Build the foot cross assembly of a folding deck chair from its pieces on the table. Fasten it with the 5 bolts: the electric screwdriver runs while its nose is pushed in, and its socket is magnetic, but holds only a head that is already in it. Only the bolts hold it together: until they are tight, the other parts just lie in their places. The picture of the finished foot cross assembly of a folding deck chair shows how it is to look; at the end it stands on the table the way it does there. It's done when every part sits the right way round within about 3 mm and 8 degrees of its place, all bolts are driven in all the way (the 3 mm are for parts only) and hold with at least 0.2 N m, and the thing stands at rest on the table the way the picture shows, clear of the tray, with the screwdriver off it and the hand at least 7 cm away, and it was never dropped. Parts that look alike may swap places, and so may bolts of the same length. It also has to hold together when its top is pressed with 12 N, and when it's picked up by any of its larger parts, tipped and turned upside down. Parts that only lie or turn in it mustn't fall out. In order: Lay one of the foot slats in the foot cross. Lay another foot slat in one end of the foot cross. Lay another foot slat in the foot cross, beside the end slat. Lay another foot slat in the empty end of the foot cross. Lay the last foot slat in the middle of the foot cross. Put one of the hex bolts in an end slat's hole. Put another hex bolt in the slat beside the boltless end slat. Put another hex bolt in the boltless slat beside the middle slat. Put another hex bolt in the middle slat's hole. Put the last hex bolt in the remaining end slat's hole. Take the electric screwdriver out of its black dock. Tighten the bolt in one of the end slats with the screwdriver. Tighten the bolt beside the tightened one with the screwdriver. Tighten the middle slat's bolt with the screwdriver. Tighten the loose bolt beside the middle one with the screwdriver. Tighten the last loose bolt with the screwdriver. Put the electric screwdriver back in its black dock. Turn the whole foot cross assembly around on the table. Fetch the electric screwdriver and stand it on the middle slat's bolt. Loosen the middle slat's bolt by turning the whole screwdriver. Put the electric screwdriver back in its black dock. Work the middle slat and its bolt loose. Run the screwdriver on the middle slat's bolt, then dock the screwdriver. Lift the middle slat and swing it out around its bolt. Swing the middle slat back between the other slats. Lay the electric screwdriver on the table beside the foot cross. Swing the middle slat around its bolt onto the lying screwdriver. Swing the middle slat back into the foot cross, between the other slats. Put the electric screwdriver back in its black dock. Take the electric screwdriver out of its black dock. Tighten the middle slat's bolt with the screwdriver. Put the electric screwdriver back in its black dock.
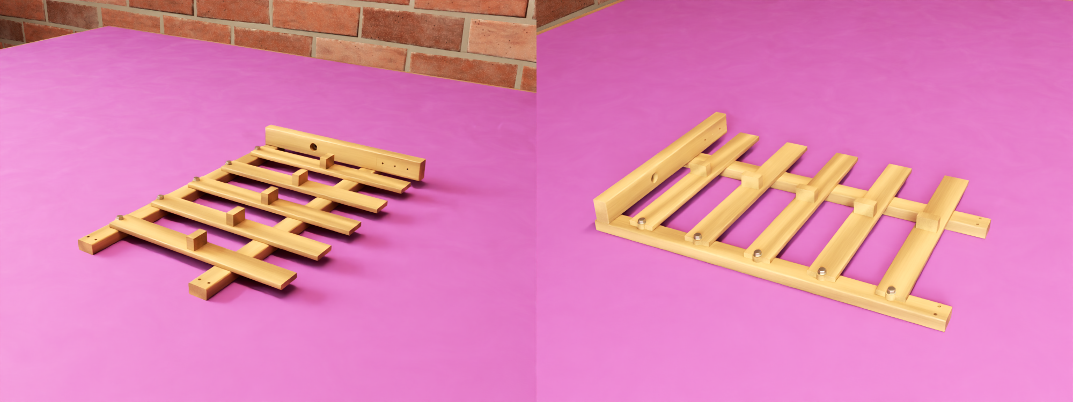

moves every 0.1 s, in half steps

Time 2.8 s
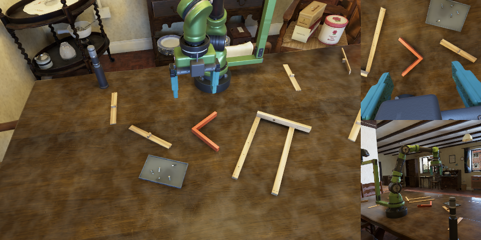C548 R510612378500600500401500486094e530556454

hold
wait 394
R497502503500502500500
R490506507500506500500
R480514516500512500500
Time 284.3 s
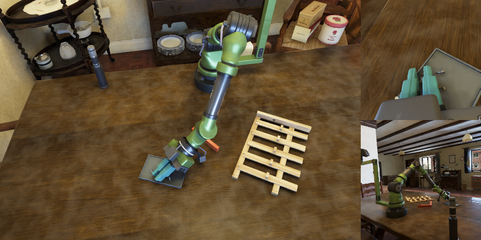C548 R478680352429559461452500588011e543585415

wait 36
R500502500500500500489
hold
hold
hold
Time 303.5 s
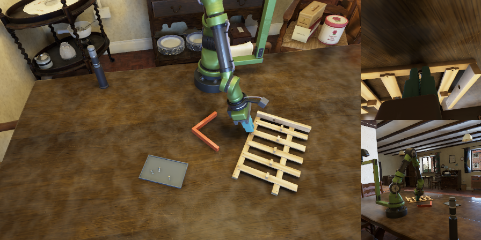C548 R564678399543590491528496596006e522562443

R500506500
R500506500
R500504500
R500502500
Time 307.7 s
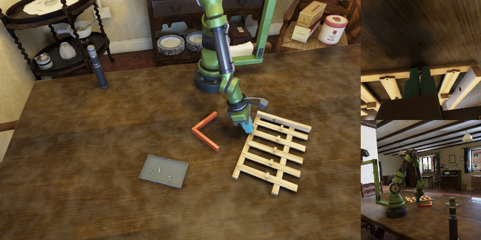C548 R564680399543590491528496596006e522562442

hold
hold
hold
hold
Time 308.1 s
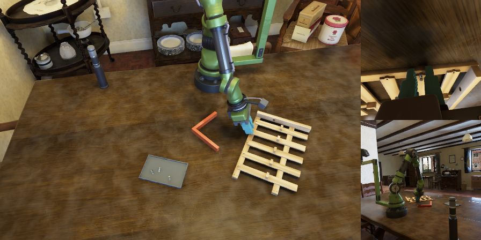C548 R564680399543590491528496596015e522562442

hold
hold
hold
hold
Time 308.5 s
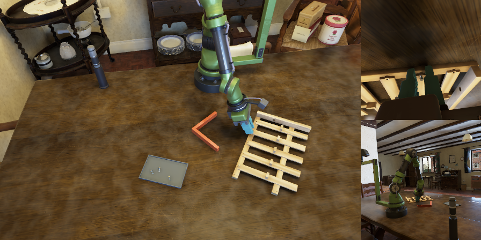C548 R564680399543590491528496596015e522562442

hold
hold
hold
hold
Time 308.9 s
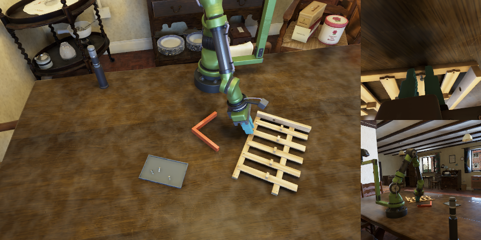C548 R564680399543590491528496596015e522562442

hold
hold
hold
hold
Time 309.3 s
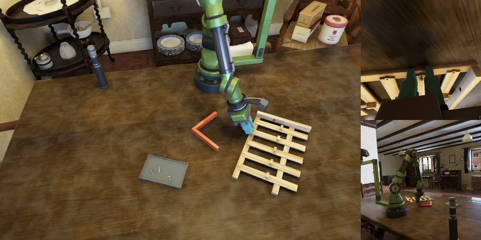C548 R564680399543590491528496596015e522562442

hold
hold
hold
hold
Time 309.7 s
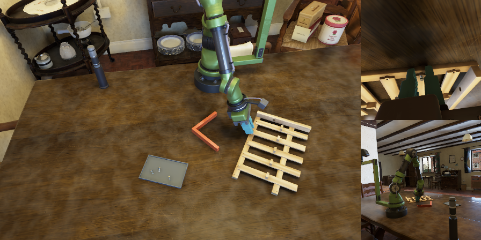C548 R564680399543590491528496596015e522562442

hold
hold
hold
hold
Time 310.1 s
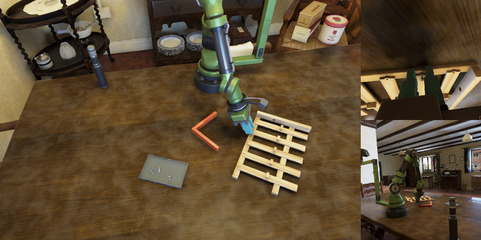C548 R564680399543590491528496596015e522562442

hold
hold
hold
hold
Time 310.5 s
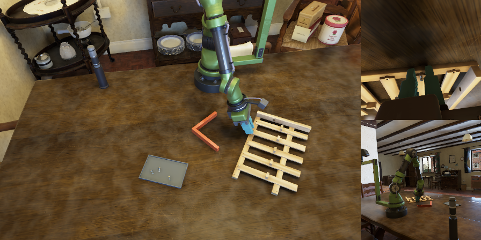C548 R564680399543590491528496596015e522562442

hold
hold
hold
hold
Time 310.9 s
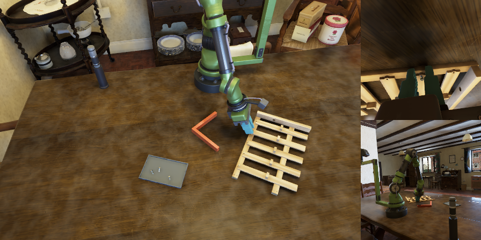C548 R564680399543590491528496596015e522562442

hold
hold
hold
hold
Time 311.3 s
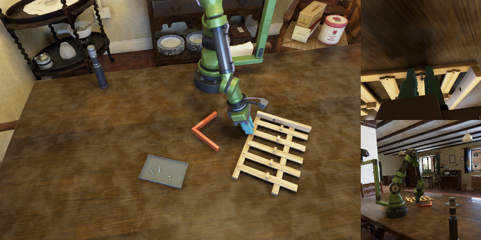C548 R564680399543590491528496596015e522562442

hold
hold
hold
hold
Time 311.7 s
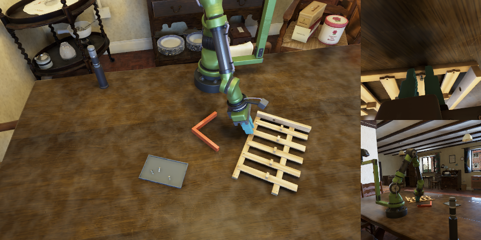C548 R564680399543590491528496596015e522562442

hold
hold
hold
hold
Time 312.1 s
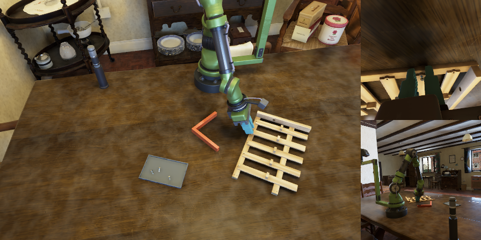C548 R564680399543590491528496596015e522562442

hold
hold
hold
hold
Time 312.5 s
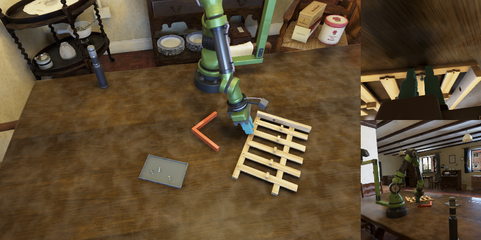C548 R564680399543590491528496596015e522562442

hold
hold
hold
hold
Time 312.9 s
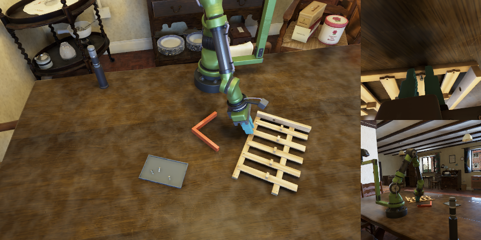C548 R564680399543590491528496596015e522562442

hold
hold
hold
hold
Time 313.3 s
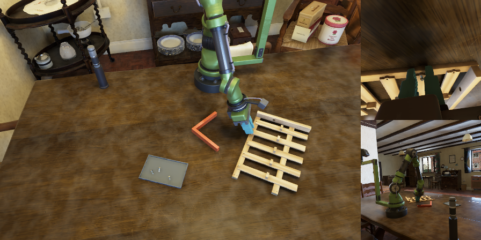C548 R564680399543590491528496596015e522562442

hold
hold
hold
hold
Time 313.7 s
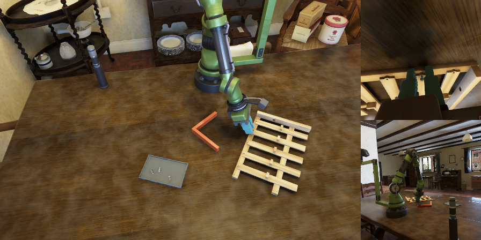C548 R564680399543590491528496596015e522562442

hold
hold
hold
hold
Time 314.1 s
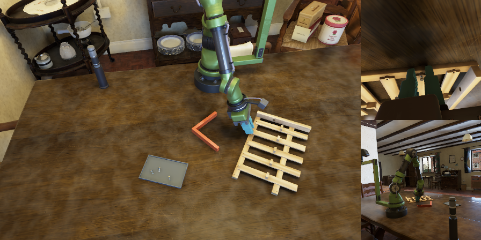C548 R564680399543590491528496596015e522562442

hold
hold
hold
hold
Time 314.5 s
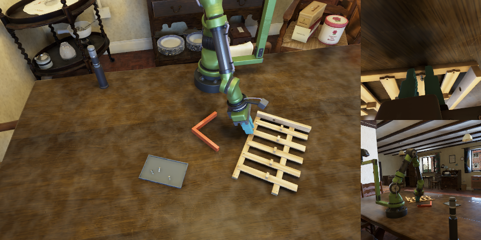C548 R564680399543590491528496596015e522562442

hold
hold
hold
hold
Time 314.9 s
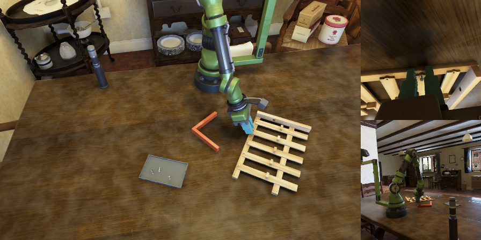C548 R564680399543590491528496596015e522562442

hold
hold
hold
hold
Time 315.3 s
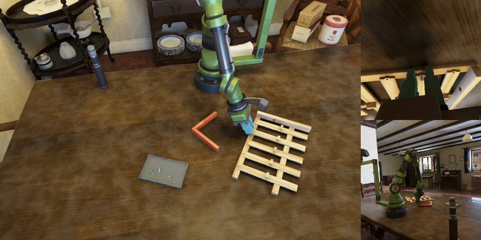C548 R564680399543590491528496596015e522562442

hold
hold
hold
hold
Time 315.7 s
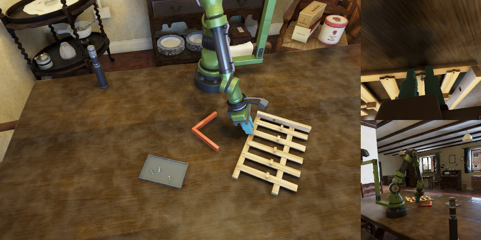C548 R564680399543590491528496596015e522562442

hold
hold
hold
hold
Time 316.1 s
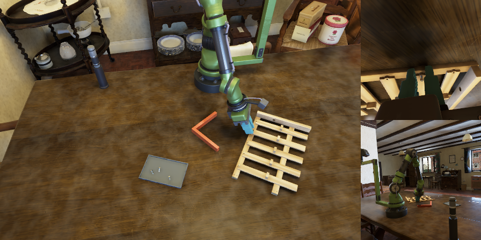C548 R564680399543590491528496596015e522562442

hold
hold
hold
hold
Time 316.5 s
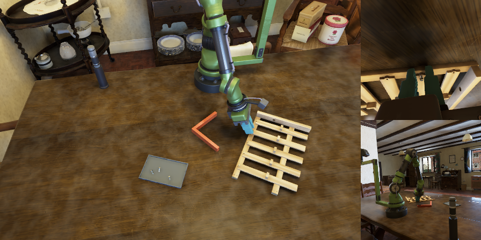C548 R564680399543590491528496596015e522562442

hold
hold
hold
hold
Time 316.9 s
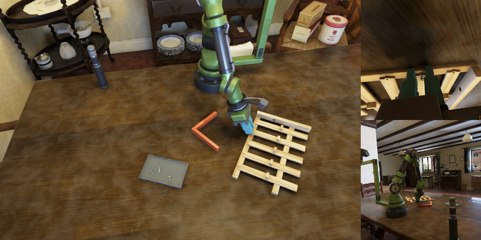C548 R564680399543590491528496596015e522562442

hold
hold
hold
hold
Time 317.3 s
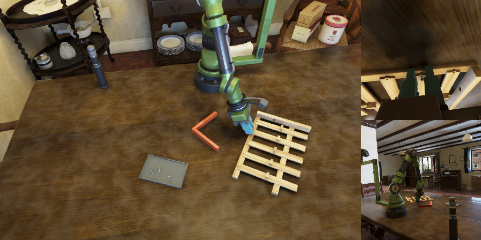C548 R564680399543590491528496596015e522562442

hold
hold
hold
hold
